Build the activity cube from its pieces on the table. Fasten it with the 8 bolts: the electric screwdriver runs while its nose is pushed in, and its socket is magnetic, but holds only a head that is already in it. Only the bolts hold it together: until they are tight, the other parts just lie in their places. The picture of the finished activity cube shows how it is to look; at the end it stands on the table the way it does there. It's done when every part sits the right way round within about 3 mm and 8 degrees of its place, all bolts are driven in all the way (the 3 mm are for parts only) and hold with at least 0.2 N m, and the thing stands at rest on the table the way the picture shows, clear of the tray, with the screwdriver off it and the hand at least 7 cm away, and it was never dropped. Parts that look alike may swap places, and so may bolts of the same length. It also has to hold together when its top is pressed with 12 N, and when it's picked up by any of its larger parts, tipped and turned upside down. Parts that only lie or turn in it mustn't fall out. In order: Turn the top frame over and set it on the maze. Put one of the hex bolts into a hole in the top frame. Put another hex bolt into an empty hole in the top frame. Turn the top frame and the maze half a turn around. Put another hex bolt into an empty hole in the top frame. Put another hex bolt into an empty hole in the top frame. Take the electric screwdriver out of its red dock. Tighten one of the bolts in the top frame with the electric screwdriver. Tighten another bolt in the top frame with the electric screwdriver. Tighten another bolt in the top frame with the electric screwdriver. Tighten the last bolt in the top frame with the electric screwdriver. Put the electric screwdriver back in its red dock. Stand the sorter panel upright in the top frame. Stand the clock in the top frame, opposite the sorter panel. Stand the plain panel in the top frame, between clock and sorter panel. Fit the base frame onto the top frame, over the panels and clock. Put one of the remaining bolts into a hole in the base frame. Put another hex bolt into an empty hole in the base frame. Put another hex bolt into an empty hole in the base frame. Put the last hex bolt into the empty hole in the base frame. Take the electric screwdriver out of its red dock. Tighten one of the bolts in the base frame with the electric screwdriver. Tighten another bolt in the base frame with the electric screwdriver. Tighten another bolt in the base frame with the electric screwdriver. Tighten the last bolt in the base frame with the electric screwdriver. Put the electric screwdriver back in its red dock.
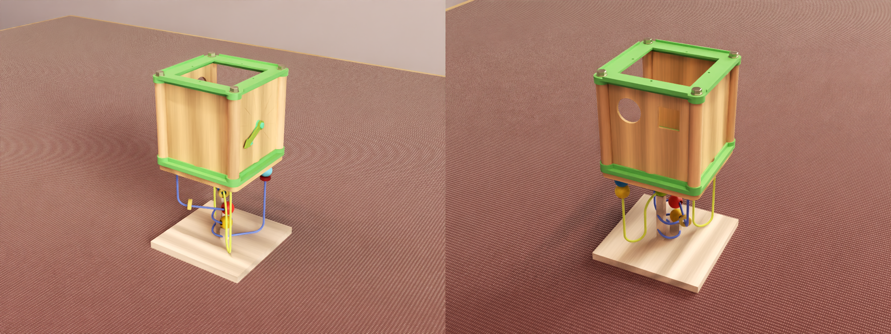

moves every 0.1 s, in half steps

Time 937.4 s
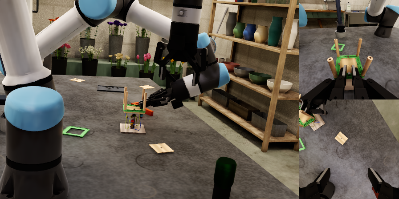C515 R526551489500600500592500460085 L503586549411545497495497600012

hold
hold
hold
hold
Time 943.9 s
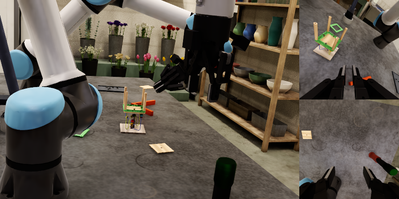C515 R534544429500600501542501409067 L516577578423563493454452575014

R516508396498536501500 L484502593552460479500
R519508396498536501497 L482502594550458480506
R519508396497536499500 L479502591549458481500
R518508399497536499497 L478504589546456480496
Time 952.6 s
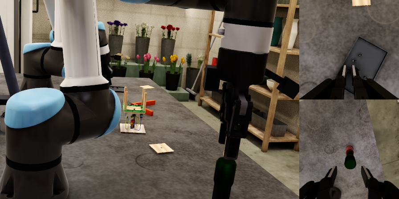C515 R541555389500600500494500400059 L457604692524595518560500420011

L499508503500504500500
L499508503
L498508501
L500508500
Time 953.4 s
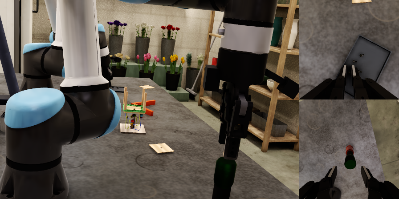C515 R541555389500600500494500400059 L457606692524595518559500419011

L500502500500502500494
L500502500500500500500
hold
hold
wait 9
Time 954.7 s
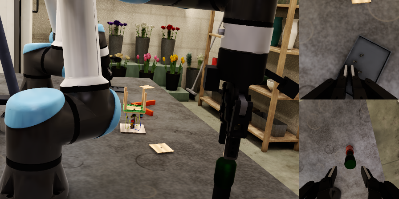C515 R541555389500600500494500400059 L457606692524595518559501419006

L499498498
L499490498
L500480496498502501500
L503468489496506502500
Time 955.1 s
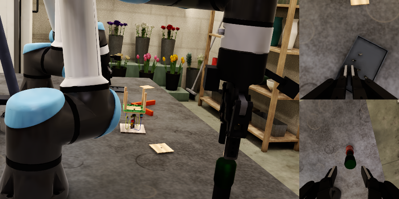C515 R541555389500600500494500400059 L457603692524596517558500418006

L510460472493516504500
L517458452487528505500
L524458430481540506500
L529458411475550504500
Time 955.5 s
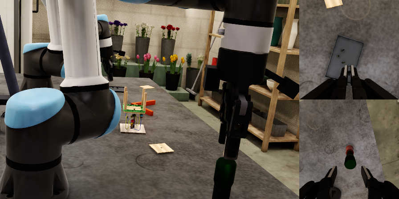C515 R541555389500600500494500400059 L461594680523597502538493408006

L532462399471556502500
L532464394470560498500
L533466393468560495500
L536468394467558490500
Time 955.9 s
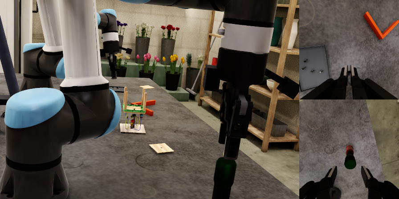C515 R541555389500600500494500400059 L468587657519594472495473404006

L535472397467554486500
L533476398465554482500
L533478398465552478500
L534478395465550473500
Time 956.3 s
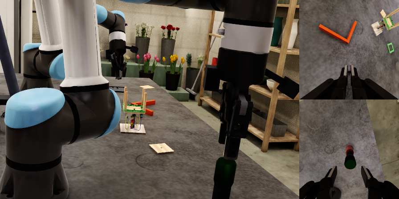C515 R541555389500600500494500400059 L475581634514582445456456422006

L535482397465546469500
L536484394464546467500
L534486395463542465500
L536488394462540459500
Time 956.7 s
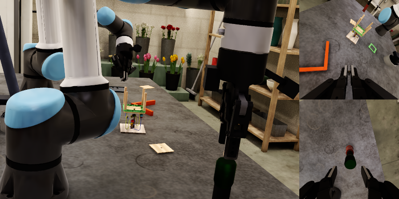C515 R541555389500600500494500400059 L482578611510563423424455454006

L537488396461536457500
L535488397462532455500
L534490395461528453500
L534492395460524451500
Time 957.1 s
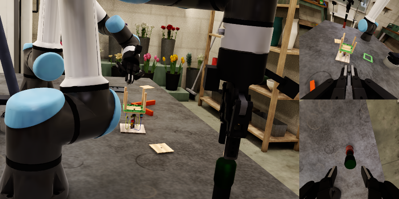C515 R541555389500600500494500400059 L489575589505537407404475485006

L530498400464518454500
L524506410468512463500
L517516423477506474500
L514528433486502483500
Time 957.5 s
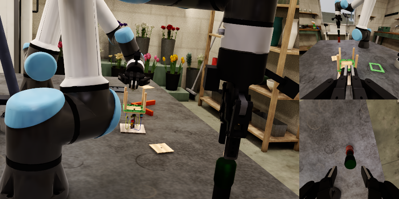C515 R541555389500600500494500400059 L494577570503517401400497497006

L509532445493500492500
L503532455496500497500
L501528468
L502522478
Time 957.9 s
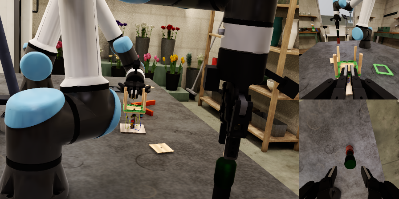C515 R541555389500600500494500400059 L494582562503514401400499497006

L501512488
L500504496
hold
hold
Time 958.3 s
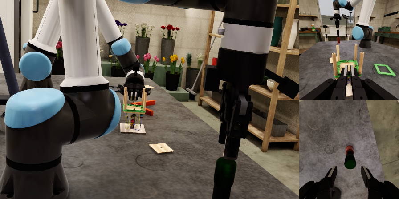C515 R541555389500600500494500400059 L495584560503515401400499497006

hold
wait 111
L501500497
L503502496
L503502494
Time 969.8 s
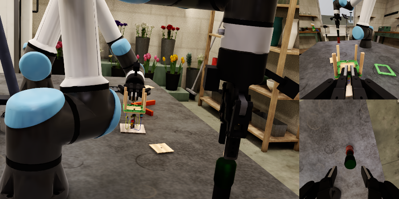C515 R541555389500600500494500400059 L495584560503515401400499497006

L502502492
L502504492
L501508493
L501508493
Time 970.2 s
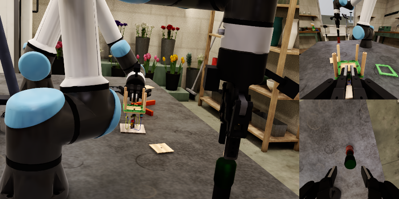C515 R541555389500600500494500400059 L495585558503515401400499497006

L502506495
L501502497
hold
hold
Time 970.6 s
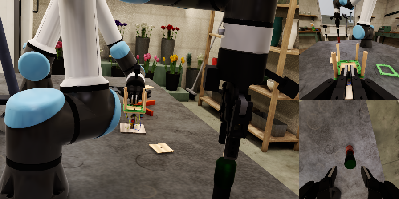C515 R541555389500600500494500400059 L495586557503515401400499497006

hold
hold
hold
hold
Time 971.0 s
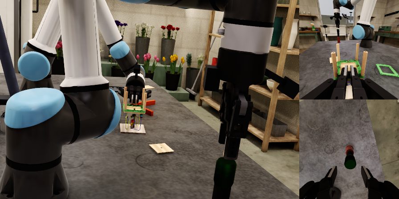C515 R541555389500600500494500400059 L495586557503515401400499497006

hold
L500502500
hold
hold
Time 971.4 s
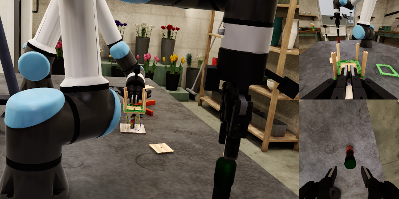C515 R541555389500600500494500400059 L495586557503514401400499497006

hold
hold
hold
L501500497
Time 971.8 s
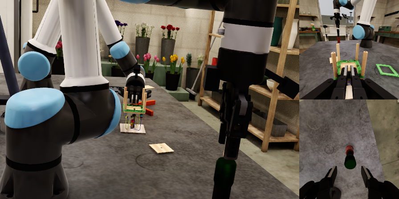C515 R541555389500600500494500400059 L495586557503514401400499497006

hold
L501502497
hold
hold
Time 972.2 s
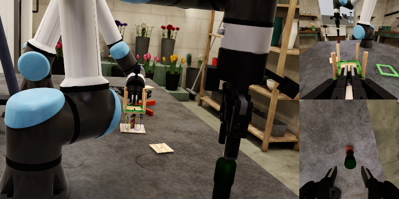C515 R541555389500600500494500400059 L496586557503515401400499497006

L499502498
hold
hold
hold
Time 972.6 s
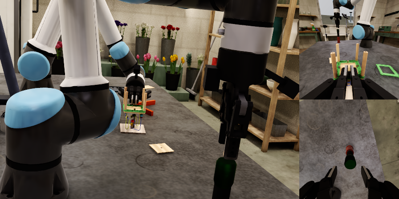C515 R541555389500600500494500400059 L495586557503515401400499497006

hold
hold
L501500502
hold
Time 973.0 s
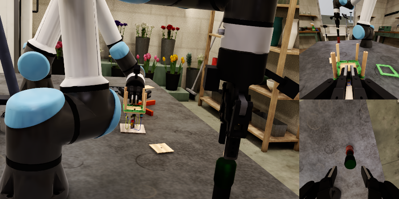C515 R541555389500600500494500400059 L495586557503515401400499497006

hold
hold
hold
hold
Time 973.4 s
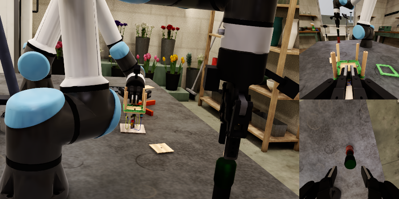C515 R541555389500600500494500400059 L496586557503515401400499497006

hold
L500502500
L500502500500502500500
L500500500
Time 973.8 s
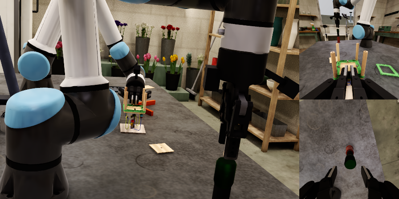C515 R541555389500600500494500400059 L496586557503515401400499497006

hold
L500502500
hold
L500502500
